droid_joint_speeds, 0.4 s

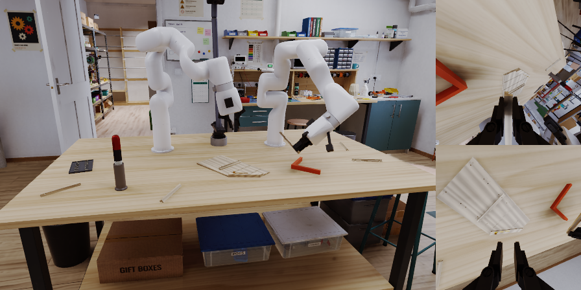R joints 71 -6 -32 128 9 46 -136, 414 -7 980, 4 26 -97, 17 95 26, 18. L joints 9 18 -21 118 50 75 -10, 510 261 891, -13 -71 -70, 53 -64 55, 12. Camera 1562 -283 1245, -94 17 -30, 17 98 0

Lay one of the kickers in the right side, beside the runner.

[0.00, 0.00, 0.00, 0.00, 0.00, 0.00, 0.00, 0.80, 0.06, -0.04, 0.29, 0.14, 0.46, 0.05, -0.61, 1.00]
